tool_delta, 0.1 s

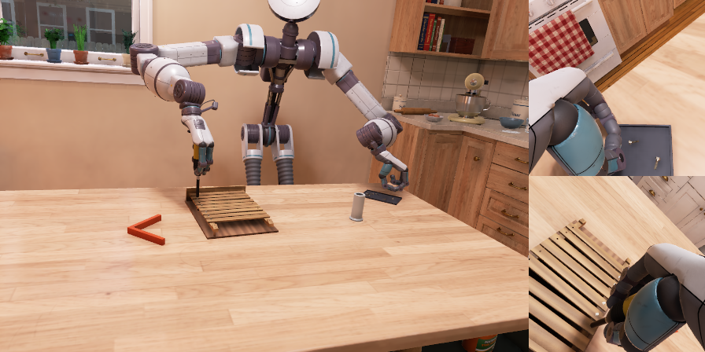R -190 388 1336, -11 99 8, 48 12 -87, 20, tips 22 39 153, 33 78 154, 9 80 154. L 565 508 1609, -1 98 -17, -100 0 5, 0, tips 24 -50 133, 28 -65 135, 9 -55 88. Base. Camera 539, 2 29 96, 100 -8 0

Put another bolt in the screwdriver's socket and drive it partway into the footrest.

R500501500500500497485t500523492i499491498m500486494 L500500500t500499500i500502499m500500500
